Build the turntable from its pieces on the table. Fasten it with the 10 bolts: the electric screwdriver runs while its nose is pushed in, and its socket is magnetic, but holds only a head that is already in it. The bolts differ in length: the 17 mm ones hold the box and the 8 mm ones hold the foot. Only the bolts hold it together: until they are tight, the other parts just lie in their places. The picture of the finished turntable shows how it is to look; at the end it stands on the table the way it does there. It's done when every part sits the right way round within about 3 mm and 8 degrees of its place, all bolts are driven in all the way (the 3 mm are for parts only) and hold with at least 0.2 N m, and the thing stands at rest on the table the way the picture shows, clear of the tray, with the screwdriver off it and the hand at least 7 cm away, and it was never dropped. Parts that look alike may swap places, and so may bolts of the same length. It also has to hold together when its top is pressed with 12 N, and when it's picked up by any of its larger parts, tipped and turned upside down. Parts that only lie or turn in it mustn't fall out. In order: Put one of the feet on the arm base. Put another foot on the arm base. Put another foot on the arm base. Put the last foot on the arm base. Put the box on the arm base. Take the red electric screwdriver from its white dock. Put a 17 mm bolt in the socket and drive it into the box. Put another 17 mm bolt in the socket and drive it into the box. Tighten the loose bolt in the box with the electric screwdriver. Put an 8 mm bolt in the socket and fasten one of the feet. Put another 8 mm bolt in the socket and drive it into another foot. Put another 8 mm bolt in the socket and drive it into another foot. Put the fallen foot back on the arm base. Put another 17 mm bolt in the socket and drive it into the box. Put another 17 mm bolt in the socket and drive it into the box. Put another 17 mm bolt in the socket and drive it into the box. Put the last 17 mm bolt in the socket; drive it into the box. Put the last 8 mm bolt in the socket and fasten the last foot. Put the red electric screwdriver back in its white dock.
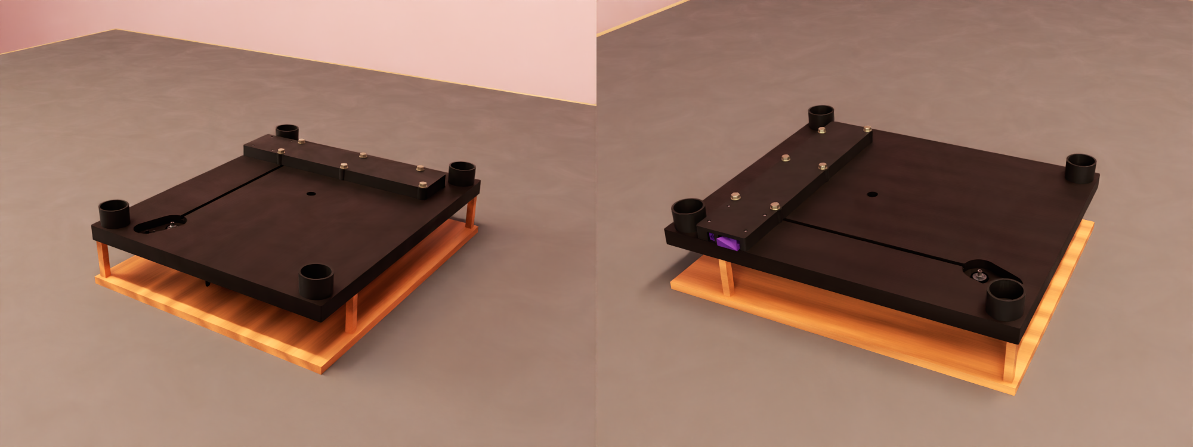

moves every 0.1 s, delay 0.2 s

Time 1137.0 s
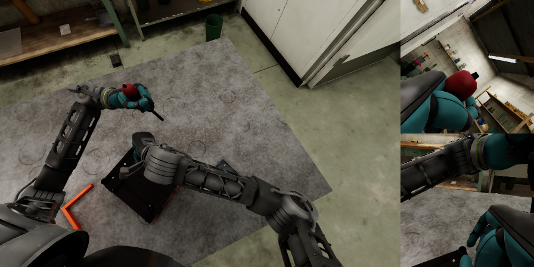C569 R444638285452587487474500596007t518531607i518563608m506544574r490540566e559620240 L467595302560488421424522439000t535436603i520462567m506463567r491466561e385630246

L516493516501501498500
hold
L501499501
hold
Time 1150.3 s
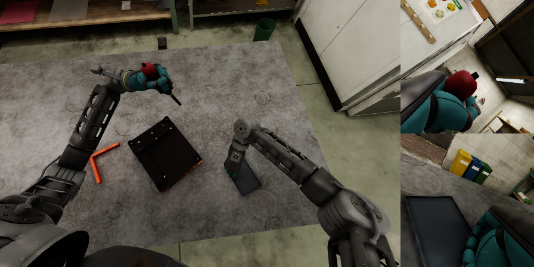C569 R536686279501600493460494408000t518540604i519555606m506543571r490540562e587610237 L478593312556486419423528442000t535436603i520462568m506463567r491466561e395635261

Rt500497503
Ri499502503
Rt499496503
Ri499503503 Lr499492494
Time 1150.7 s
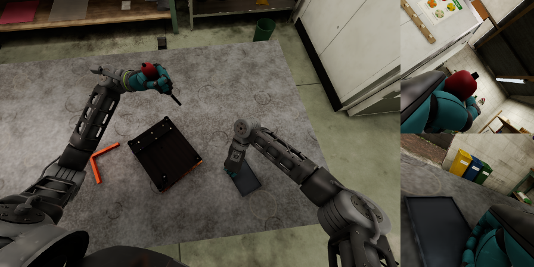C569 R536686279501600494460494408000t518539605i519556607m506543574r490540566e587610237 L478593312556486419423528442000t535436603i520462568m506463567r491466561e395635261

Rt499495503 Lm500493490
R500503500t500495503
hold
R499502499t500495503
Ri499504502 Lr499492493
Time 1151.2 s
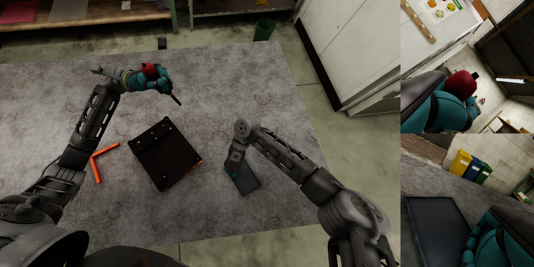C569 R536686279501600494460494408000t517538606i519556608m506543574r490540566e587610237 L478593312556486419423528442000t535436603i520462568m506463567r491466561e395635260

R500501499
Lm499493491
R500501500
hold
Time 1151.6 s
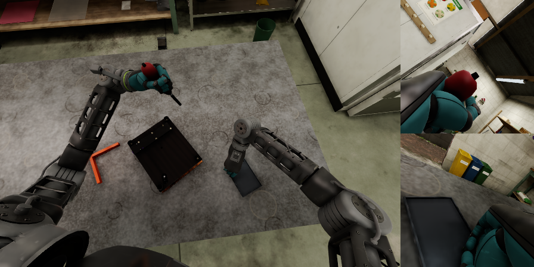C569 R536686279501600494460495408000t518537607i518558608m506544574r490540566e587610237 L478593312556486419423528442000t535436603i520462568m506463567r490466561e395635261

Ri500501501
Lm500493491
Ri500500501
hold
Rt499498501i500499500
Rt499499501 Lm501493491
Ri500499499 Lr500492494
R500501501
R499500500
R499501500t500499501
R500499500
R500496500 Lm500493491
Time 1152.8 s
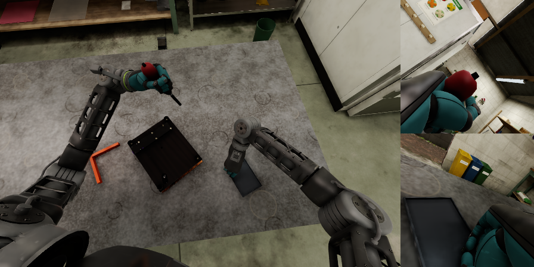C569 R536685279501600494460495408000t517536607i518557608m506544574r490540566e587610237 L478593312556486419423528442000t535436603i520462568m506463567r491466561e395635261

R500493500t500501500
R500492500t500501499
R501494500
Rt500501499
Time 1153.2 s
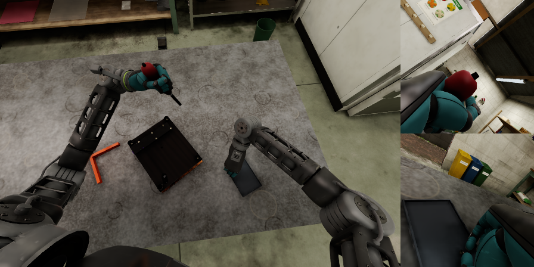C569 R536684278501600494460495408000t517536608i518557608m506544574r490540566e588609237 L478593312556486419423528442000t535436603i520462568m506463567r491466561e395635261

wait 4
Li500492489
hold
hold
Li501492489
hold
hold
Lm499493491
hold
hold
Lm500493491
hold
hold
hold
Li502492489r499492493
hold
Lm501493491
hold
hold
hold
Lr499492494
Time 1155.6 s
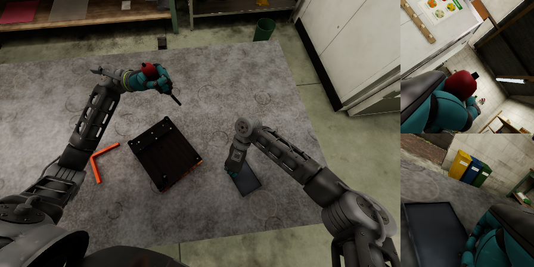C569 R536683278501600494460494408000t517537607i518557608m506544574r490540566e589609237 L478593312556486419423528442000t535436603i520462568m506463567r490466561e395635261

Lm500493491
Li501492489
R500493501
R500481501
R500479501
R500489501
hold
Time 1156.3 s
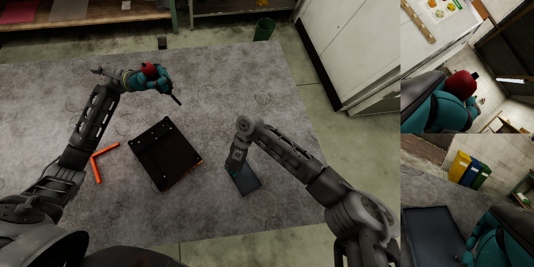C569 R536677279501600494460495408000t517537607i518557608m506544574r490540566e590608237 L478593312556486419423528442000t535436603i520462568m506463567r490466561e395635261

hold
R500500500
hold
hold
Lr500492493
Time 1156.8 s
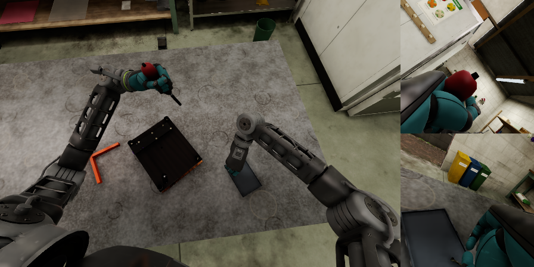C569 R536676279501600494460494408000t517537607i518557608m506544574r490540566e591607237 L478593312556486419423528442000t535436603i520462568m506463567r490466561e395635261

hold
hold
hold
Lm499493491
hold
hold
Lm500493491
hold
Lr499492494
Li500492489
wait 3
Li501492489
Lm501493491
hold
hold
Lr500492494
Li502492489
hold
Rt500497500i500502500 Lm500493491
R495501505t500495500i499504500
R487503511
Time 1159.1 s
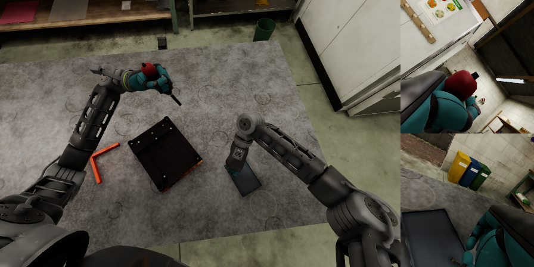C569 R536676279501600494460494408000t517537607i518557608m506544574r490540566e591607237 L478593312556486419423528442000t535436603i520462568m506463567r491466561e395635261

R487503510e487499511
hold
Lr499492493
hold
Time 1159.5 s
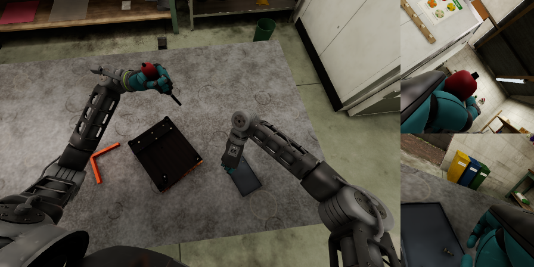C569 R532677282501600493460494408005t517533607i518561608m506544574r490540566e587607240 L478593312556486419423528442000t535436603i520462568m506463567r491466561e395635260

Li501492489
R499500501
hold
hold
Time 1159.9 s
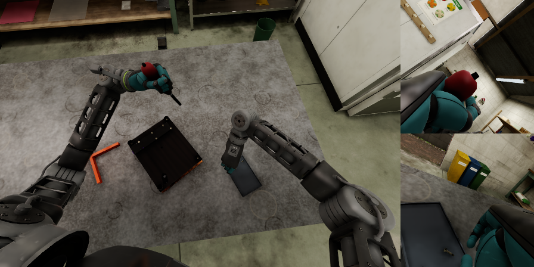C569 R532677282501600494460494408005t517532607i518561608m506544574r490540566e586606240 L478593312556486419423528442000t535436603i520462568m506463567r490466561e395635261

hold
hold
hold
hold
Lm499493491
hold
hold
Lm500493491
Li501492489
hold
hold
hold
hold
hold
hold
Lm501493491
hold
hold
hold
hold
Lm500493491
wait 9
Lr500492494
hold
hold
hold
R500500500500501499500
R501500501499505500500
R502500503498509501500
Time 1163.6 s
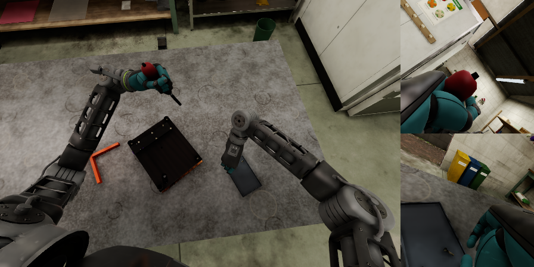C569 R532677282501600494460494408005t517532607i518561608m506544574r490540566e586606240 L478593312556486419423528442000t535436603i520462568m506463567r491466561e395635261

R502500504498512501500
R502500504499512501500 Lm499493491
hold
R500500501500503500500
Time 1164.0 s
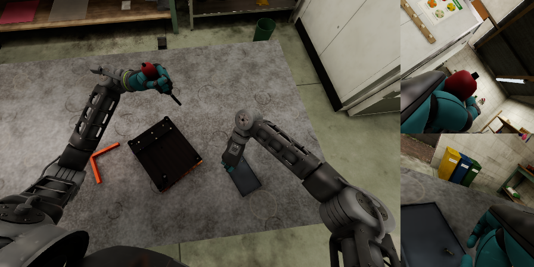C569 R533677283500600491450492414005t517532607i518561608m506544574r490540566e587607239 L478593312556486419423528442000t535436603i520462568m506463567r491466561e395635261

R499500501500501500500 Lm500493491
hold
hold
hold
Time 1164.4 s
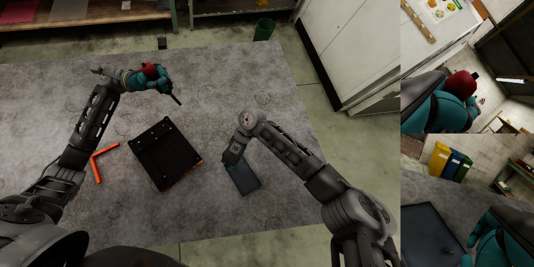C569 R533677283499600491444492418005t517532607i518561608m506544574r490540566e588608238 L478593312556486419423528442000t535436603i520462568m505463567r491466561e395635261

hold
Lr499492494
hold
hold
hold
Lm501493491
hold
hold
Lr499492493
hold
Lm500493491
hold
hold
hold
hold
hold
Lr500492494
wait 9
Lm499493491
hold
hold
Lm500493491
hold
R502503498500499500500
R504508495 Lr499492493
R506514491500499500500
R506517490500498500500
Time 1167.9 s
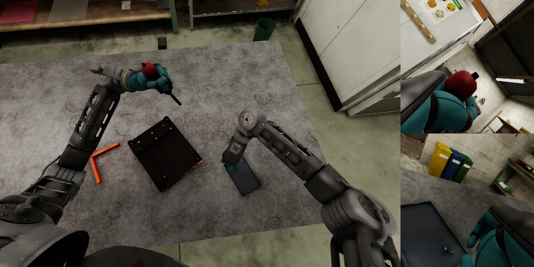C569 R533677283499600491444492417005t517532607i518561608m506544574r490540566e588608238 L478593312556486419423528442000t535436603i520462568m505463567r491466561e395635261

R505516492
R502512496
R500507499 Lm501493491
R500504501
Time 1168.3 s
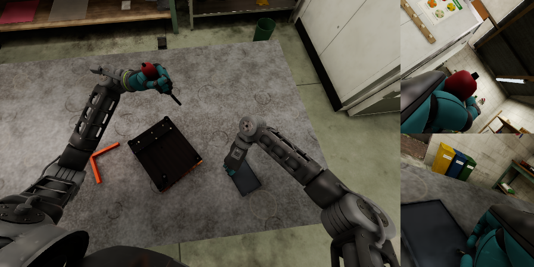C569 R536684279499600491446492416005t517532607i518561608m506544574r490540566e589610235 L478593312556486419423528442000t535436603i520462568m505463567r490466561e395635261

R500503501
hold
Li501492490
Rt500498501
Lm500493491
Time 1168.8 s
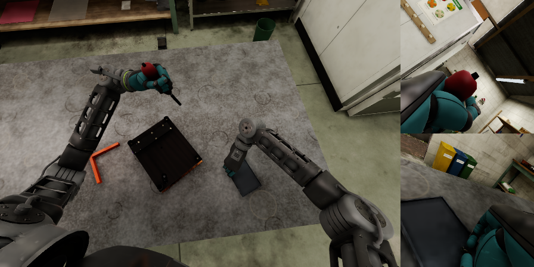C569 R536686279499600491446492416004t518533606i518561608m506544574r490540566e589611235 L478593312556486419423528442000t535436603i520462568m506463567r490466561e395635261

hold
Rt499498501
Rt499497501
Rt499500500i500498499
R501504500t500503499i501496498m500500498r500500499
R501505500t500504499i501495498m500500497r500500497
R500505500t500505499i501495498m500500497 Lr500492494
Rt500502500m500500497r500500497
R499504498t500502500i501497499m500500497r500500497
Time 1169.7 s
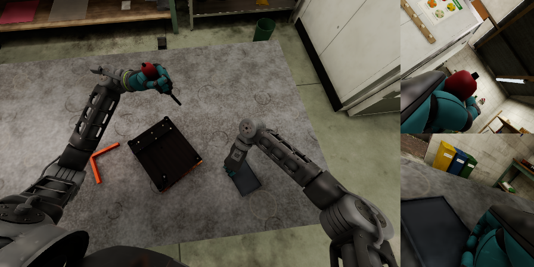C569 R536686279499600492446493416000t518536604i519558607m506544573r490540564e589611235 L478593312556486419423528442000t535436603i520462568m506463567r490466561e395635261

Rt500502501m500500497 Li501492489
Rt500502501i500498500m500500497r500501497
Ri500497500m500500497r500501497
R500503498m500500497
